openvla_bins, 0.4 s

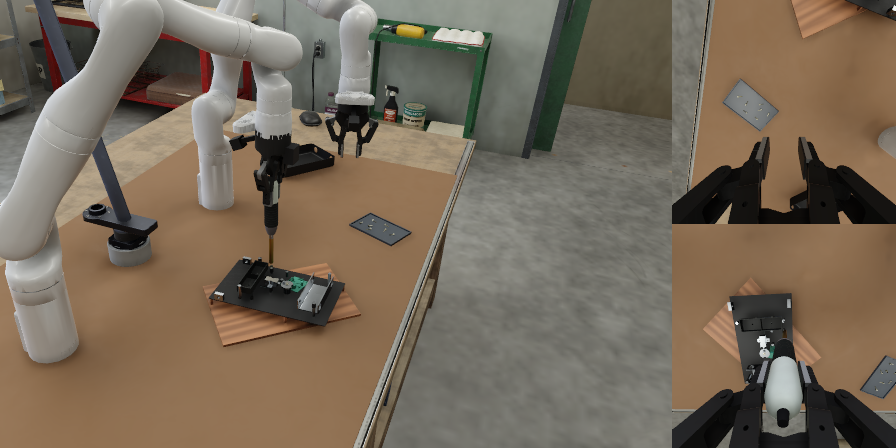R -141 -70 1252, -8 86 51, 33 -46 83, 31. L 36 -194 1460, -5 86 51, -100 -4 -4, 33. Camera 829, 6 -86 -51

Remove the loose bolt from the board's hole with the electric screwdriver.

129 126 126 126 164 149 62 128 128 128 128 128 128 98
